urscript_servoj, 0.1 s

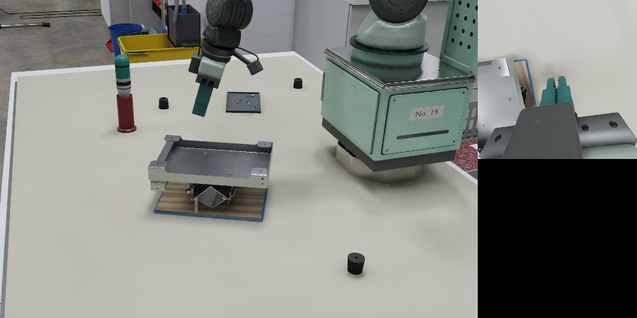R joints 26 37 15 134 62 -13 -56, 386 -126 125, 25 -11 -96, -37 -93 1, 6. Camera 674 1009 591, -28 -85 -45, -95 31 2
servoj([0.4464, 0.6518, 0.2687, 2.3397, 1.0832, -0.2285, -0.9774])
rq_move(239)

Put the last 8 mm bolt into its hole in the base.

servoj([0.2320, 0.6265, 0.0740, 2.3132, 1.2126, -0.0724, -1.1572])
rq_move(255)
